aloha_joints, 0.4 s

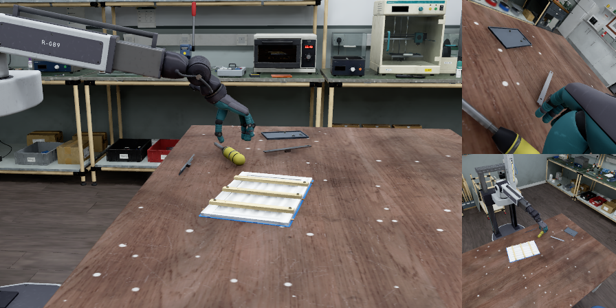R joints -11 78 104 15 -44 -26, 700 180 826, 0 0 -100, 87 48 0, 59, tips 15 9 122, 21 83 123, 4 83 123, -13 84 119, -28 87 105. Torso joints 645. Base. Camera 816 -1271 1165, -8 96 -26, 100 8 0
[-0.197, 1.366, 0.104, 0.270, -0.764, -0.446, 0.63, 0.015, 0.009, 0.122, 0.021, 0.083, 0.123, 0.004, 0.083, 0.123, -0.013, 0.084, 0.119, -0.028, 0.087, 0.105, 0.645, 0.000, 0.000, 0.000]

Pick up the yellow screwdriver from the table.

[-0.179, 1.367, 0.107, 0.280, -0.768, -0.468, 0.60, 0.015, 0.012, 0.122, 0.021, 0.083, 0.123, 0.003, 0.083, 0.123, -0.013, 0.083, 0.119, -0.028, 0.084, 0.106, 0.645, 0.000, 0.000, 0.000]
